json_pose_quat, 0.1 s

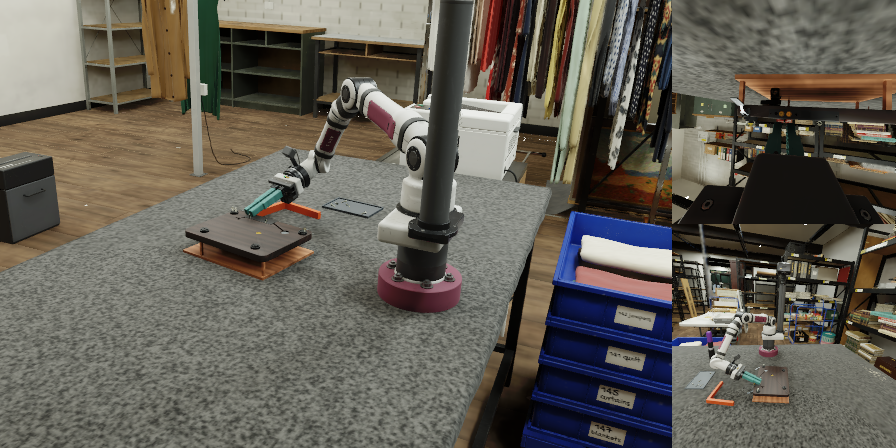R 449 -89 72, 31 89 -34, -94 34 4, 6. Camera -286 1144 587, 36 -86 -36, -92 -40 4
{"arm": {"position": [0.449, -0.089, 0.072], "rotation": [0.461, -0.461, 0.677, 0.342], "gripper": 0.006}}

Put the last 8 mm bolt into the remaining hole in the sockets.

{"arm": {"position": [0.449, -0.089, 0.069]}}
